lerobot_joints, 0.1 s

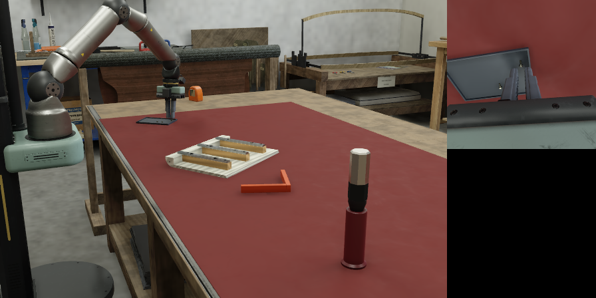R joints -23 45 9 87 -11 55 -10, 536 263 29, -8 -9 -99, 72 -69 0, 10. Torso joints 429. Base. Camera -31 -1828 496, 34 90 -28, 93 -36 -2
{"j1.pos": -22.6, "j2.pos": 45.0, "j3.pos": 9.3, "j4.pos": 87.2, "j5.pos": -10.7, "j6.pos": 55.3, "j7.pos": -10.1, "grip.pos": 9, "t1.pos": 428.7, "forward.pos": 0.0, "left.pos": 0.0, "turn_left.pos": 0.0}

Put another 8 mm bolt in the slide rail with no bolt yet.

{"j1.pos": -23.0, "j2.pos": 45.5, "j3.pos": 8.6, "j4.pos": 87.3, "j5.pos": -9.7, "j6.pos": 54.7, "j7.pos": -7.3, "grip.pos": 9, "t1.pos": 428.7, "forward.pos": 0.0, "left.pos": 0.0, "turn_left.pos": 0.0}
